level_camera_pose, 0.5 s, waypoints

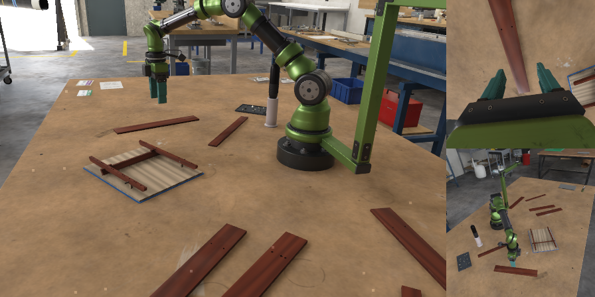R -217 350 1247, 1 100 0, 49 0 -87, 66. Camera 459, 1 40 92, 100 -2 0
R446588562501600500549500413066

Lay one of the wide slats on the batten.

R443603566501600500552500415069
